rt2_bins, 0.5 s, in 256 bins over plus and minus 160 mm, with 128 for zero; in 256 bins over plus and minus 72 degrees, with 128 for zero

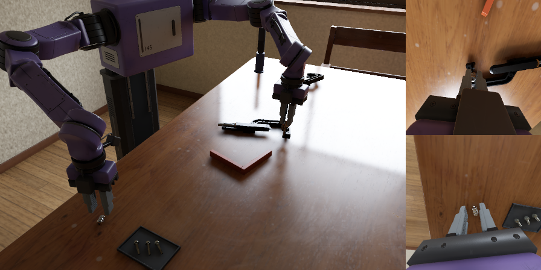R 528 -519 37, 0 0 -100, 82 57 0, 30. L 627 94 62, -1 0 -100, -97 -24 1, 13. Camera 1121 -758 600, -61 59 -53, 70 71 -1

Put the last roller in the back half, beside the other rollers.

0 128 128 128 128 128 128 175 128 128 128 128 128 128 255
